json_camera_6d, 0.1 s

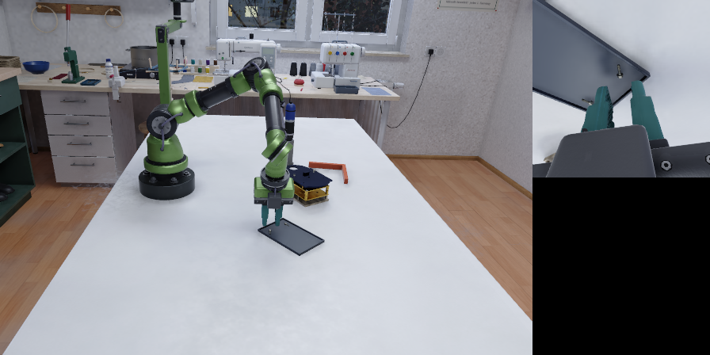R 12 108 1073, -6 78 62, -100 -2 -7, 22. Camera 571, 4 -91 -41
{"arm": {"position": [0.012, 0.108, 1.073], "rotation": [0.043, 0.627, -0.778, -0.997, -0.018, -0.069], "gripper": 0.022}}

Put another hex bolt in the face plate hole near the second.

{"arm": {"position": [0.012, 0.115, 1.077], "rotation": [0.013, 0.627, -0.779, -0.999, -0.031, -0.041], "gripper": 0.011}}
